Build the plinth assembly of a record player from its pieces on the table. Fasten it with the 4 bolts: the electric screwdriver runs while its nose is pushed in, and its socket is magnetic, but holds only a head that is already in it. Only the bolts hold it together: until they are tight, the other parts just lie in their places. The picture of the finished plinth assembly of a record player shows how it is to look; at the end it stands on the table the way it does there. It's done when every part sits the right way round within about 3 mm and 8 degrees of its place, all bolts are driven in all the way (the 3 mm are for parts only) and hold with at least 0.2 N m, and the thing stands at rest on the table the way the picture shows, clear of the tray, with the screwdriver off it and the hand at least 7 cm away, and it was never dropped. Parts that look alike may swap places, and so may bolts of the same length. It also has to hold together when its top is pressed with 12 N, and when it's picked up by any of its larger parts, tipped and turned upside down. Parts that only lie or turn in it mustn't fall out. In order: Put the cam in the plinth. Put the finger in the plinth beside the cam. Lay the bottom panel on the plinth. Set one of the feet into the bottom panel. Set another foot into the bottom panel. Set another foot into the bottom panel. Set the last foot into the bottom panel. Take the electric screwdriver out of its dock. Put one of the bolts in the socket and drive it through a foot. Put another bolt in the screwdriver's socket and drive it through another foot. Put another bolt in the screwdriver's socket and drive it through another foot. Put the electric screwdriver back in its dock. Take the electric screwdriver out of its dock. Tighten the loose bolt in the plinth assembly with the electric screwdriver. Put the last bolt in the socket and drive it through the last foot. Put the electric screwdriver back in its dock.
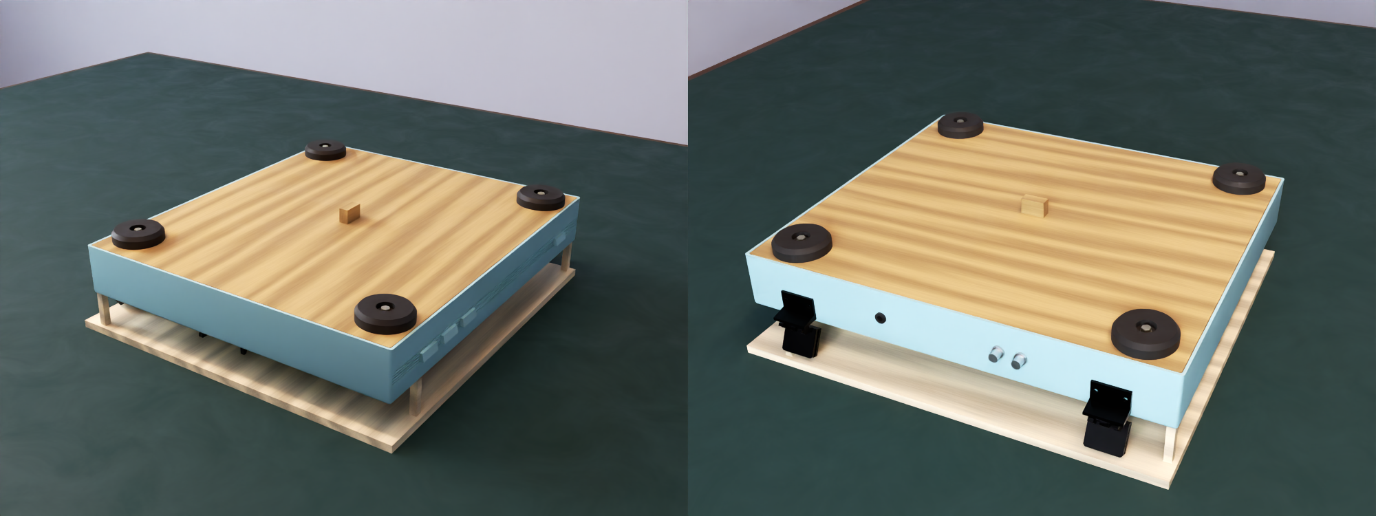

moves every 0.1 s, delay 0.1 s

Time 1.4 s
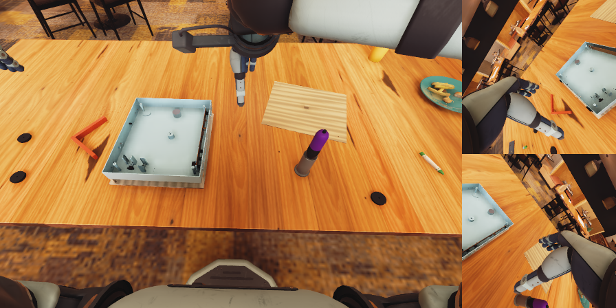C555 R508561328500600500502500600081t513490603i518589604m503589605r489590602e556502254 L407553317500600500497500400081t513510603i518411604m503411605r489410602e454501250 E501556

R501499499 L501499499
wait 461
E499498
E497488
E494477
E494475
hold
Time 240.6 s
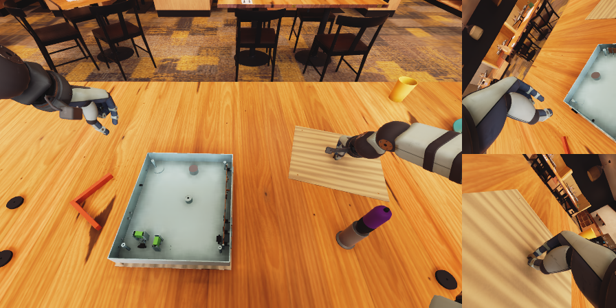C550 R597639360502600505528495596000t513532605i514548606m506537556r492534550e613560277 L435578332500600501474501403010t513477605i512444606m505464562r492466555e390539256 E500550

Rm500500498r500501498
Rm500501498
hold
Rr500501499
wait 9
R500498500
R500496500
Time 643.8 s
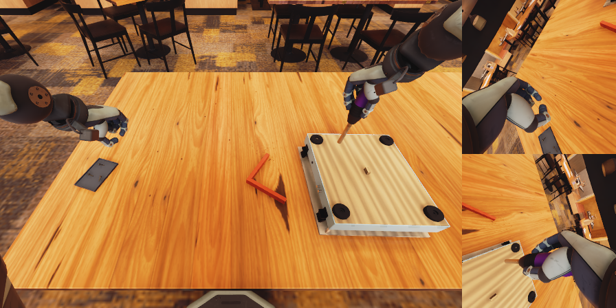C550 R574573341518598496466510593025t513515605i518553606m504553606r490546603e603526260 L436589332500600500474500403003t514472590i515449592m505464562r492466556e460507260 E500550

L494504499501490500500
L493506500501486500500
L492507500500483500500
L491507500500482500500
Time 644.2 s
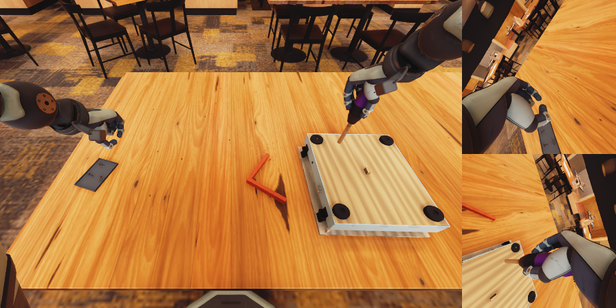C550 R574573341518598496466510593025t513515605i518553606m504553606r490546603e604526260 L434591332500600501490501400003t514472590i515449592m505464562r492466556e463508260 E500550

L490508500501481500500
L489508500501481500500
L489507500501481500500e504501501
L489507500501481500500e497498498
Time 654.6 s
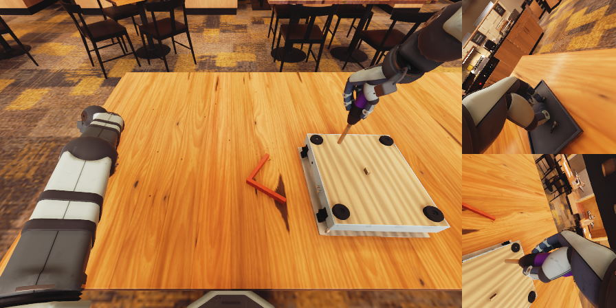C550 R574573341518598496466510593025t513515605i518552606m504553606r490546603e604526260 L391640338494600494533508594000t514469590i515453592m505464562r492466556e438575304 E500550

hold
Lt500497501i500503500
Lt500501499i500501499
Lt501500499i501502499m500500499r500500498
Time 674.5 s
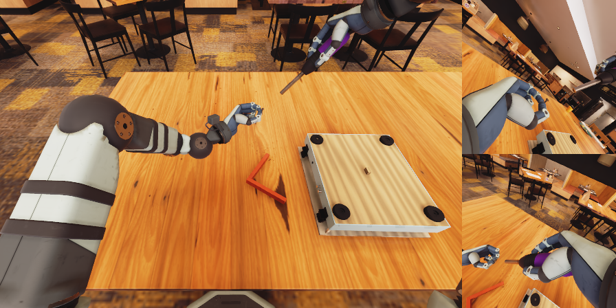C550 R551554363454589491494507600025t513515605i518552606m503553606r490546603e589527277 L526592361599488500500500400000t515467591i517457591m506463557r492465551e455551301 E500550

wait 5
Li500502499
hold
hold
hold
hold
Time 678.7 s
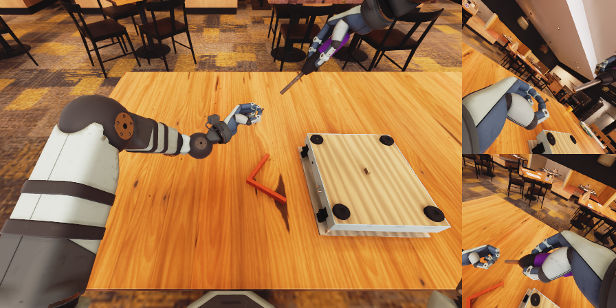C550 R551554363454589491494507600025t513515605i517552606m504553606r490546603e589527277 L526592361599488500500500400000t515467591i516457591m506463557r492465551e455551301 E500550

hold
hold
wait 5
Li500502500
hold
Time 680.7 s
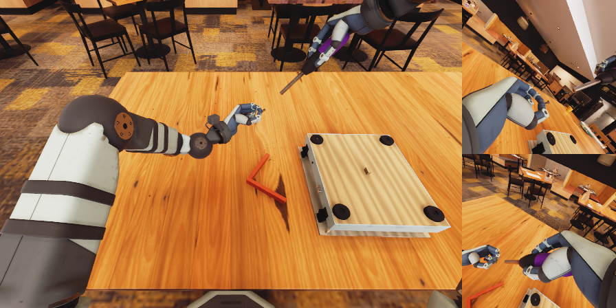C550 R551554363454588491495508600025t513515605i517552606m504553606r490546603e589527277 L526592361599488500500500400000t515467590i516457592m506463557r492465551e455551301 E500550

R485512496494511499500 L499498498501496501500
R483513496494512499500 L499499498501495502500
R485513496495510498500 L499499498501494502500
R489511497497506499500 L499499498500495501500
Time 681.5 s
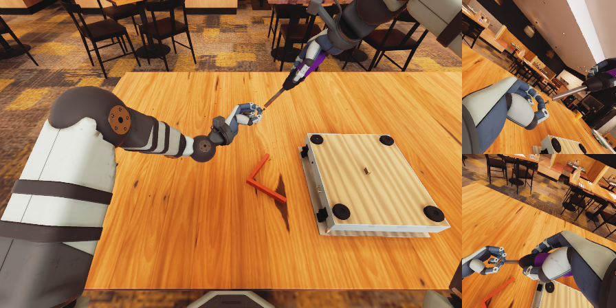C550 R542564361454588491516519597025t513515605i517552606m504553606r490546603e586528279 L526591361599492511511501401000t515467590i516457592m506463557r492465551e456547299 E500550

hold
hold
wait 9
Rm500491496
hold
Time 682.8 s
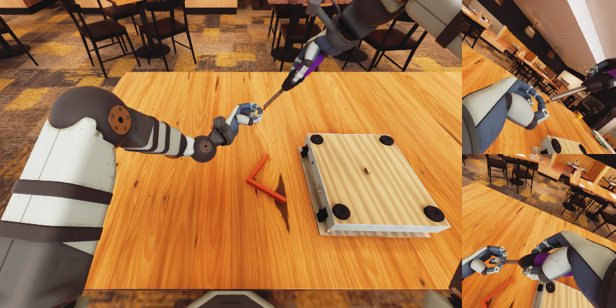C550 R542564361454588491516518597025t513515605i517552606m504553606r490546603e586528279 L526591361599492511511501401000t515467590i516457592m506463557r492465551e456547299 E500550

hold
hold
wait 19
Li500503498
hold
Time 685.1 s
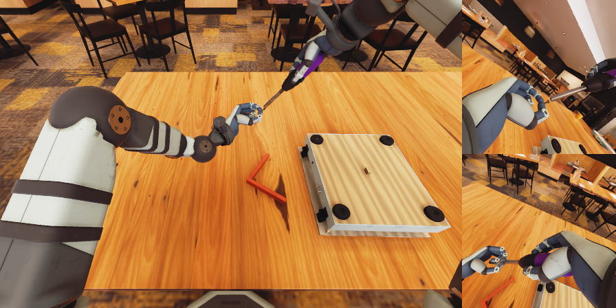C550 R542564361454588491516518597025t513515605i517552606m504553606r490546603e586528279 L526591361599492511511501401000t515467590i516457592m506463557r492465551e456547299 E500550

hold
Lt501498499
hold
R502495499 L498500498
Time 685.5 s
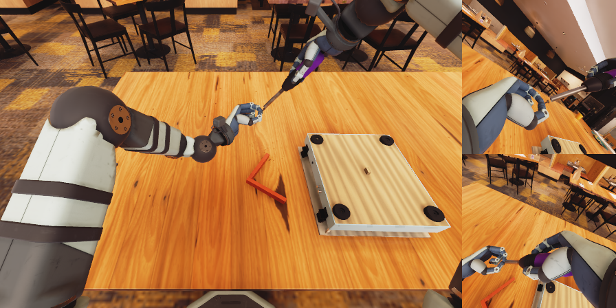C550 R542564361454588491516518597025t513515605i517552606m504553606r490546603e586528279 L526591361599492511511501401000t515467590i516457592m506463557r492465551e456547299 E500550

R506490499 L498501498500501499500
R511484499502497500500 L498501499500503499500
R515480499504492501500 L500500499500505499500
R517481500506489502500 L501499499500506498500
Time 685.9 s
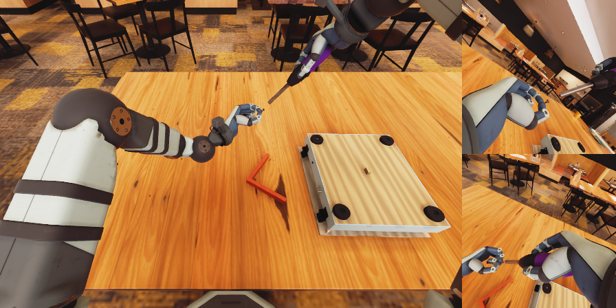C550 R545560361454588491513517598025t513515605i517552606m504553606r490546603e586527279 L526592361599491508509501400000t515467590i516457592m506463557r492465551e456548299 E500550

R514485501507488502500 L502498499499506498500
R510490501506490501500 L501499500499505498500
R506492500504493501500 L500499500500503499500
R502495498502496501500
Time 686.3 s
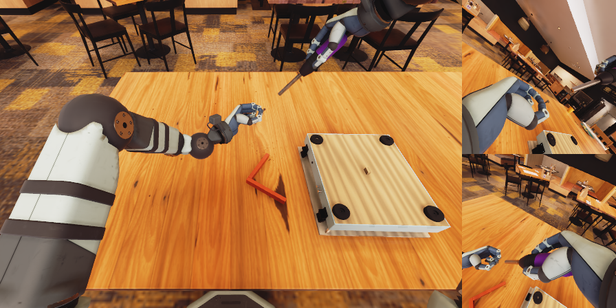C550 R551555362453588491497509600025t513515605i517552606m504553606r490546603e589527277 L526592361599488501501500400000t515467590i516457592m506463557r492465551e455551301 E500550

R500497498 L499498498500501500500
L499499498
hold
Lt500498499
hold
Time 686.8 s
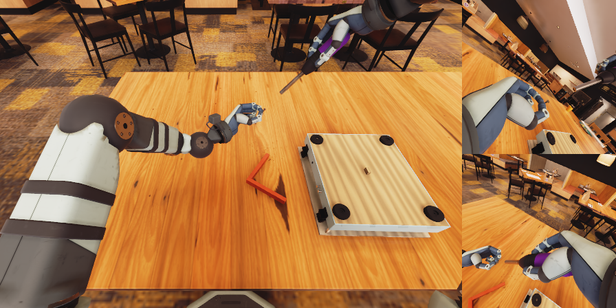C550 R551554362453588491495507600025t513515605i517552606m504553606r490546603e590527277 L526592361599488500500500400000t515467590i516457592m506463557r492465551e455551301 E500550

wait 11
Ri499490496
hold
hold
Ri500490497
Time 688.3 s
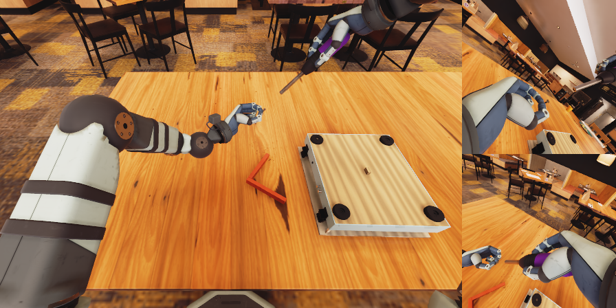C550 R551554362453588491495507600025t513515605i517552605m504553606r490546603e590527277 L526592361599488500500500400000t515467590i516457592m506463557r492465551e455551301 E500550

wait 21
Lt499498499
Rt500522495
hold
hold
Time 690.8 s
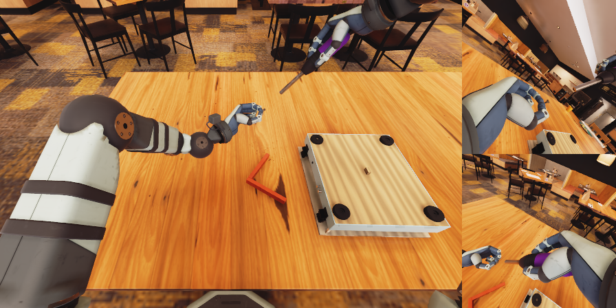C550 R551554362453588491495507600025t513515605i518552606m504553606r490546603e590527277 L526592361599488500500500400000t514467590i516457592m506463557r492465551e455551301 E500550

hold
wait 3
Lt501498499
hold
hold
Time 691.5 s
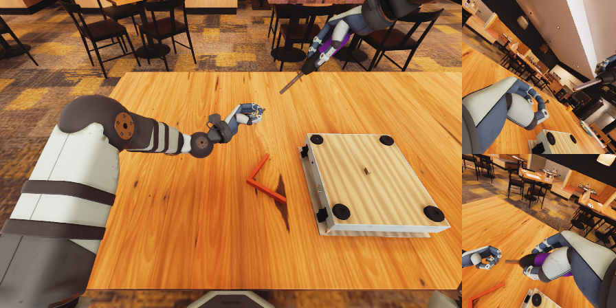C550 R551554362453588491495507600025t512515605i518552606m504553606r490546603e590527277 L526592361599488500500500400000t514467590i516457592m506463557r492465551e455551301 E500550

Rt501521495
hold
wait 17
Rt502521495
hold
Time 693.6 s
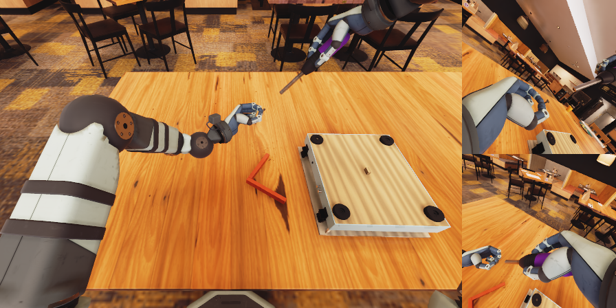C550 R551554362453588491495507600025t512515605i518552606m504553606r490546603e590527277 L526592361599488500500500400000t514467590i516457592m506463557r492465551e455551301 E500550

hold
hold
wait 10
Rt500521495
hold
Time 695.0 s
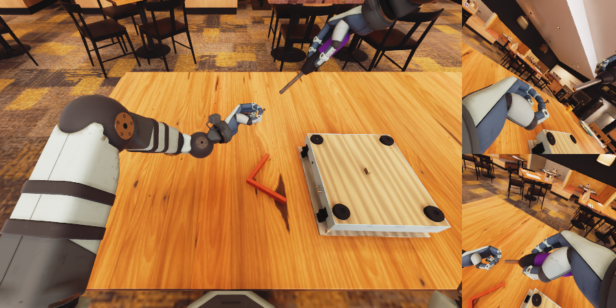C550 R551554362453588491495507600025t513515605i518552606m504553606r490546603e590527277 L526592361599488500500500400000t514467590i516457592m506463557r492465551e455551301 E500550

hold
hold
Lt500497499
R498501499502497500500 L499499499500501499500
R497503499503495501500 L499499499500502498500
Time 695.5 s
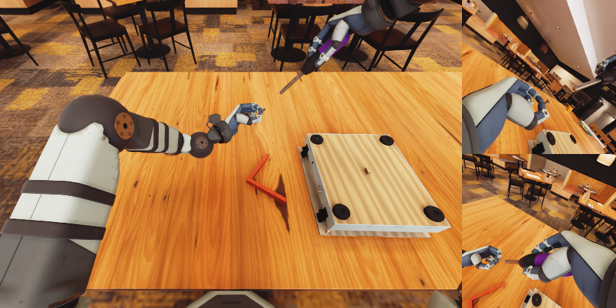C550 R551554362453588491495507600025t513515605i518552606m504553606r490546603e590527277 L526592361599488500500500400000t514467590i516457592m506463557r492465551e455551301 E500550

R496508500505491502500 L499499499499503498500t500498499
R495512500507488502500 L500499499499504497500
R494513500508487502500 L500499500499506496500
R493513499508487503500 L500500500499507496500
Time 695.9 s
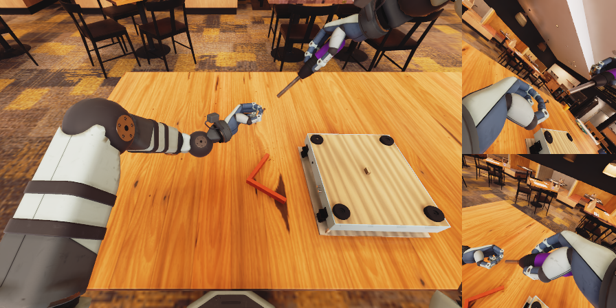C550 R550558363452587491482500598025t513515605i518552606m504553606r490546603e595531277 L527592361599485496495499400000t514467591i516457592m506463557r492465551e454554302 E500550

R493512499507489502500 L499501500499506496500
R494511499505491502500 L499500499499505497500
R493509499 L499499498499504498500
R492507499501498501500e501509507 L499499498499503498500
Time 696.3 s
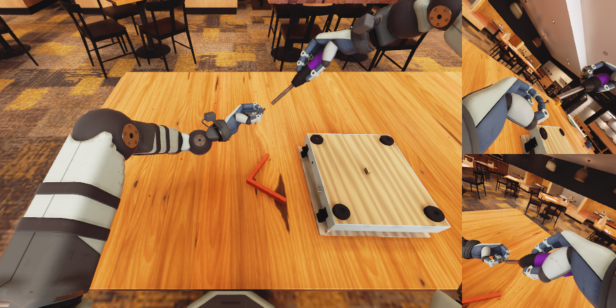C550 R547563363451587492467490594025t513515605i518552606m504553606r490546603e600537277 L527592361597480487486498401000t514467591i516457592m506463557r492465551e453559303 E500550

R493503498
R496501498
L499499499
hold
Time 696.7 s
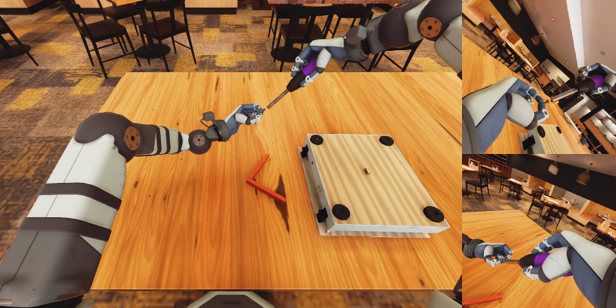C550 R545566363450586491465489593025t513515605i518552606m504553606r490546603e601540279 L527592361596478485484497401000t514467591i516457592m506463557r492465551e453561303 E500550

hold
Rt501522494
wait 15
Rm500490496 Lt501497499
hold
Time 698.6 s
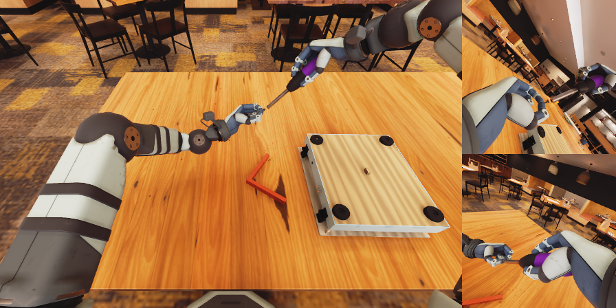C550 R545566363450586491465489593025t513515604i518552606m504553606r490546603e601540279 L527592361596478485484497401000t514467591i516457592m506463557r492465551e453561303 E500550

hold
hold
hold
hold
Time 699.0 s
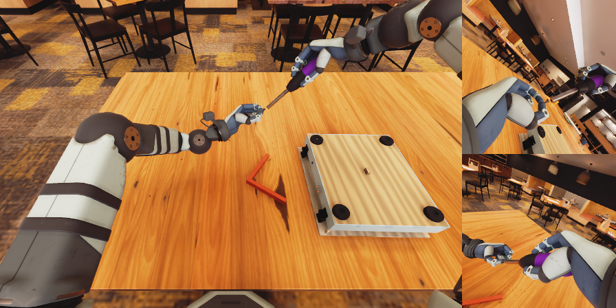C550 R545566363450586491465489593025t513515604i518552606m503553606r490546603e601540279 L527592361596478485484497401000t515467591i516457592m506463557r492465551e453561303 E500550

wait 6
Li500502499
hold
Lt500497498
hold
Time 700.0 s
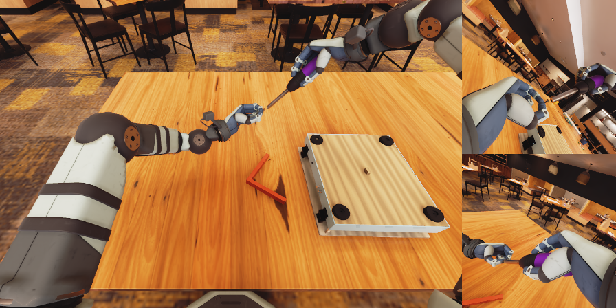C550 R545566363450586491465489593025t513515604i518552606m503553606r490546603e601540279 L527592361596478485484497401000t515467591i516457592m506463557r492465551e453561303 E500550

hold
hold
hold
L500499498
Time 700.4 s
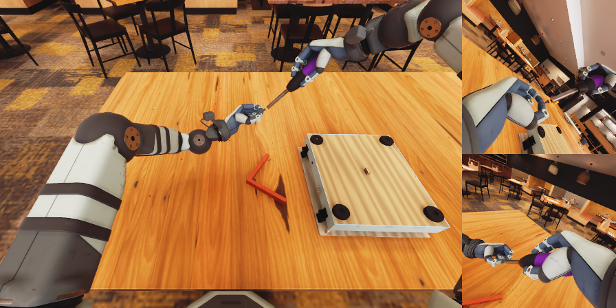C550 R545566363450586491465489593025t513515604i518552606m503553606r490546603e601540279 L527592361596478485484497401000t514467590i516457592m506463557r492465551e453561303 E500550

L501498498501501500500
L502497498501502500500
L502496498501502500500
Rt500521495
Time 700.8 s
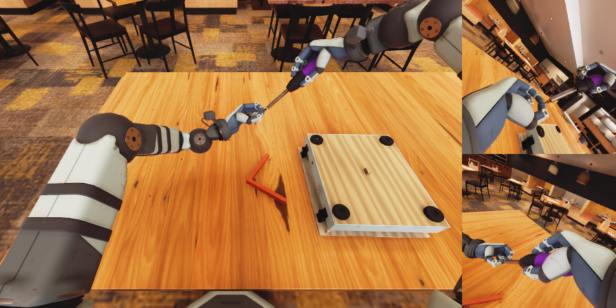C550 R545566363450586491465489593025t513515604i518552606m503553606r490546603e601540279 L528592361596478483482498402000t514467590i516457592m506463557r492465551e454561303 E500550

L501497499
hold
hold
L500499499
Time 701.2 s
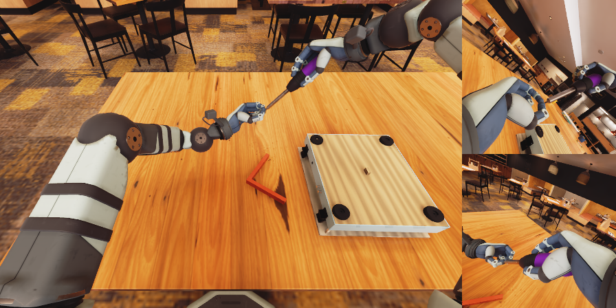C550 R545566363450586491465489593025t513515604i518552606m503553606r490546603e601540279 L528591361596479482481498402000t514467590i516457592m506463557r492465551e454561303 E500550

hold
L500499499
L500499499
L500499498499500504500
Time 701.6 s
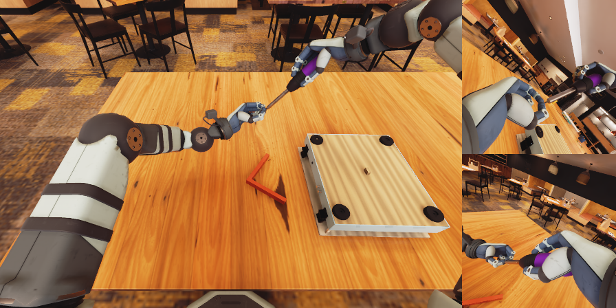C550 R545566363450586491465489593025t513515605i518552606m503553606r490546603e601540279 L529591361596478482482498402000t514467590i516457592m506463557r492465551e454562303 E500550

L500497498498499510500
L498495497496498515500
L498494497496497517500t501498499
L498495497496497517500
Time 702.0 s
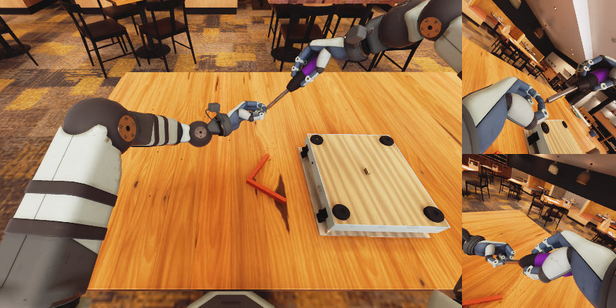C550 R545566363450586491465489593025t513515605i518552606m503553606r490546603e601540279 L529591361599493485484491402000t514467590i516457592m506463557r492465551e455553301 E500550

L498495498496497517500
L497495498496497516500
L497495498496497514500
L497497498498498508500
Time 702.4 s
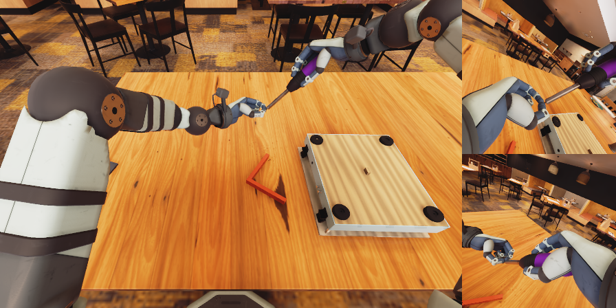C550 R545566363450586491465489593025t512515605i518552606m503553606r490546603e600540279 L528590361598516489492483402000t514467591i516457592m506463557r492465551e459538294 E500550

L497500499500500501500
L497503500501501498500
L496504500i501503498
L496502498500500499500
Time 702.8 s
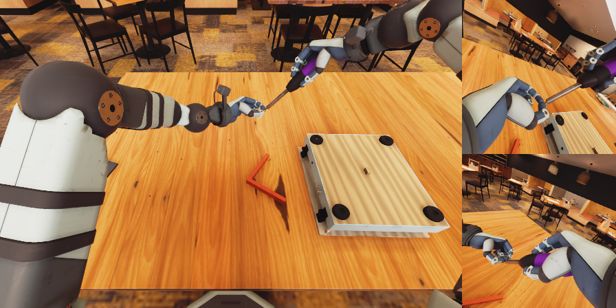C550 R545566363450586491465489593025t512515605i518552606m503553606r490546603e600540279 L527591361598519489493482402000t515467591i516457592m506463557r492465551e460536293 E500550

Rm501490495
R500497498 L499499498
hold
R499499499500500499500
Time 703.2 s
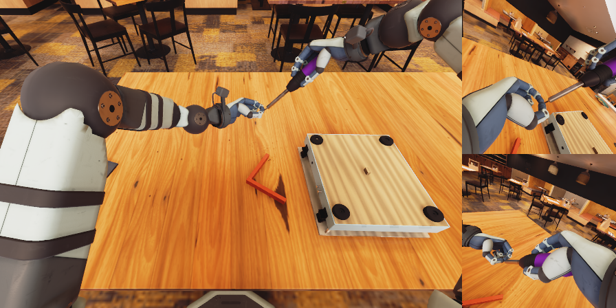C550 R545566363450586491465489593025t512515605i518552606m504553605r490546603e601540279 L527591361598518489493482402000t515467591i516457592m506463557r492465551e459536293 E500550

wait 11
Rt501522495
hold
hold
hold
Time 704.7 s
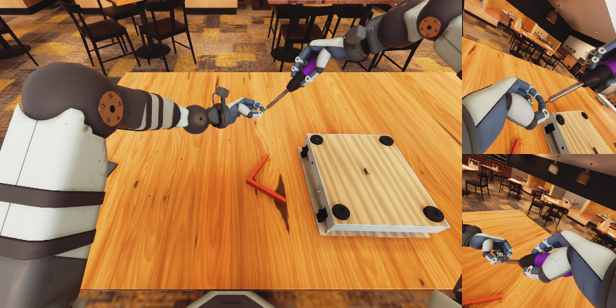C550 R545566363450586491465489593025t513515605i518552606m504553605r490546603e600539279 L527591361598518489493482402000t515467591i516457592m506463557r492465551e459536293 E500550

hold
hold
hold
Rm500490496
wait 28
Rm501490496
hold
hold
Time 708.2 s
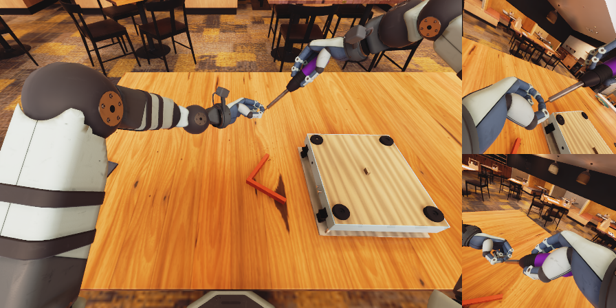C550 R545566363450586491465489593025t513515605i518552606m503553606r490546603e600539279 L527591361598518489493482402000t515467591i516457592m506463557r492465551e459536293 E500550

hold
hold
hold
hold
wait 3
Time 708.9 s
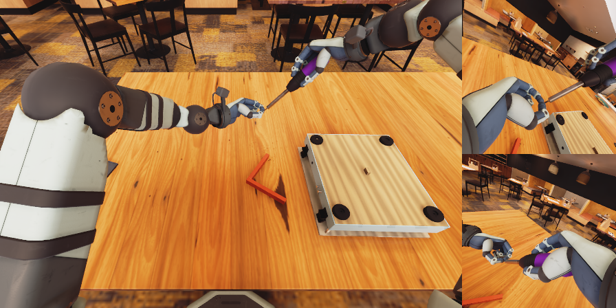C550 R545566363450586491465489593025t513515605i518552606m504553606r490546603e600539279 L527591361598518489493482402000t515467591i516457592m506463557r492465551e459536293 E500550

hold
hold
hold
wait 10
Rt501522494
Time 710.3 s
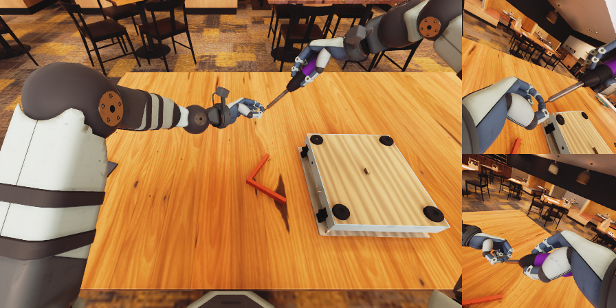C550 R545566363450586491465489593025t513515605i518552606m504553606r490546603e600539279 L527591361598518489493482402000t515467591i516457592m506463557r492465551e459536293 E500550

Lt500499499i500501499
Lt500501500i500499500
hold
Ri499489497 Lt500502500i500499500
Li500498500
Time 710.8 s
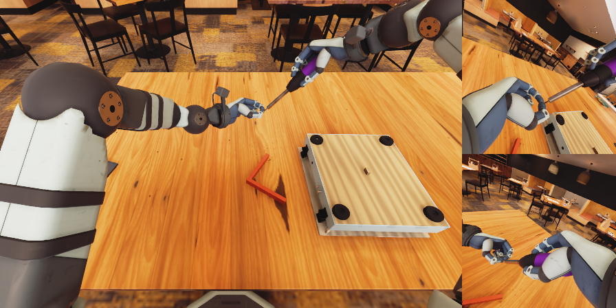C550 R545566363450586491465489593025t513515605i518552606m504554606r490546603e600539279 L527591361598518489493482402000t515468591i516456592m506463557r492465551e459536293 E500550

Ri499489496 Lt500503500i500496500
Lt500504500i499494500m500500503r500501502
Lt500503500m500501504r500501503
Ri500490497 Lt500501500r500501504
